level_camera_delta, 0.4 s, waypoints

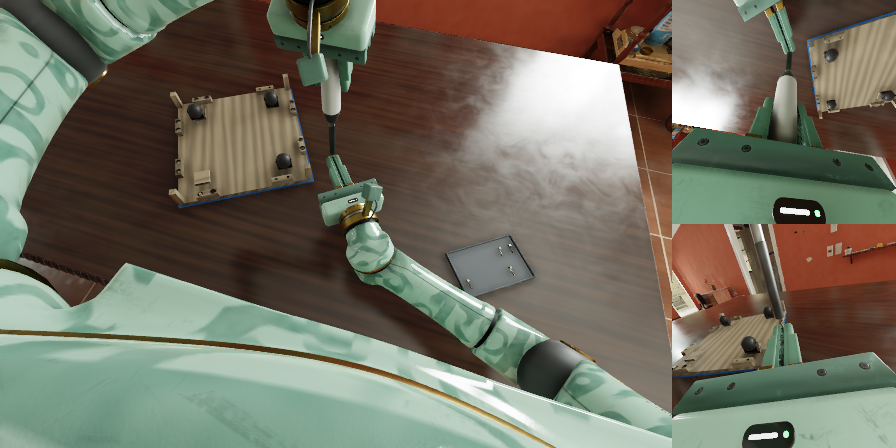R -4 469 362, -32 0 95, 95 0 32, 3. L -6 289 376, 9 95 30, -96 0 29, 30. Base. Camera 1322, 0 90 44, 100 0 0

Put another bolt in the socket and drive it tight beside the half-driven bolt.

R500500500500500500503 L500509500500500500470
